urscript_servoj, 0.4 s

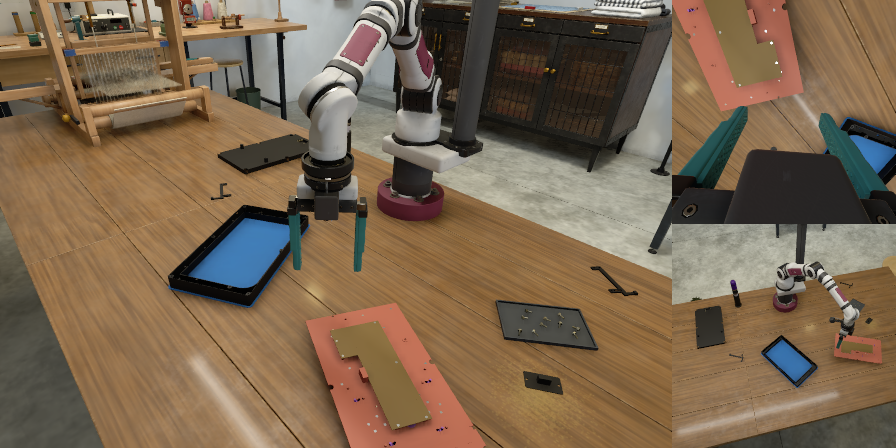R joints -25 47 66 -23 80 -45, 460 210 150, -1 -1 -100, 73 -68 0, 80. Camera 803 615 538, -57 -64 -52, -75 66 1
servoj([-0.4336, 0.8136, 1.1551, -0.4090, 1.4002, -0.7880])
rq_move(0)

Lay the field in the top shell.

servoj([-0.5708, 1.0457, 0.8519, -0.4270, 1.4723, -0.9020])
